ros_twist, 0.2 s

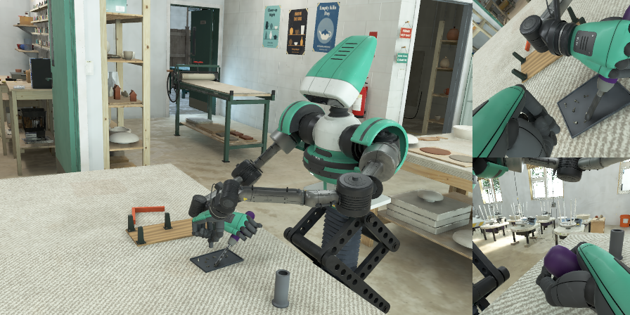R 374 23 72, -76 16 -64, -12 92 37, 0, tips 35 62 104, 20 35 72, 5 36 69, -10 32 63, -22 31 60. L 578 83 96, 0 1 -100, -15 99 1, 0, tips 21 -44 81, 17 -48 124, 6 -43 74, -10 -40 66, -22 -39 60. Base. Camera 1114 1171 686, -47 -84 -25, -88 48 5

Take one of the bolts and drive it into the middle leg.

right_twist: {linear: {x: 0.055, y: 0.020, z: 0.000}, angular: {x: 0.00, y: 0.00, z: 0.00}}
right_gripper: {position: 0.000}
right_thumb: {thumb_x: 0.000, thumb_y: 0.000, thumb_z: 0.000}
right_index: {index_x: 0.000, index_y: 0.000, index_z: 0.000}
right_middle: {middle_x: 0.000, middle_y: 0.000, middle_z: 0.000}
right_ring: {ring_x: 0.000, ring_y: 0.000, ring_z: 0.000}
right_little: {little_x: 0.005, little_y: -0.004, little_z: 0.000}
left_twist: {linear: {x: 0.000, y: 0.000, z: 0.000}, angular: {x: 0.00, y: 0.00, z: 0.00}}
left_gripper: {position: 0.000}
left_thumb: {thumb_x: 0.000, thumb_y: 0.000, thumb_z: 0.000}
left_index: {index_x: 0.000, index_y: 0.000, index_z: 0.000}
left_middle: {middle_x: 0.000, middle_y: 0.000, middle_z: 0.000}
left_ring: {ring_x: 0.000, ring_y: 0.000, ring_z: 0.000}
left_little: {little_x: 0.000, little_y: 0.000, little_z: 0.000}
cmd_vel: {linear: {x: 0.000, y: 0.000}, angular: {z: 0.00}}
